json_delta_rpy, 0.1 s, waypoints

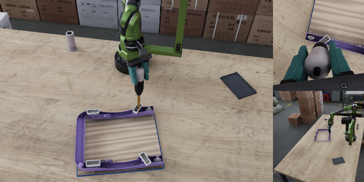R 324 96 213, 22 19 -96, 66 -75 0, 38. Camera 1114 230 961, -69 -13 -71, -18 98 0

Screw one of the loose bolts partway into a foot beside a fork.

{"arm": {"position": {"x": 1.0, "y": -1.9, "z": 1.0}, "rotation": {"roll": 0.0, "pitch": 0.1, "yaw": -14.1}, "grip": 0.01}}
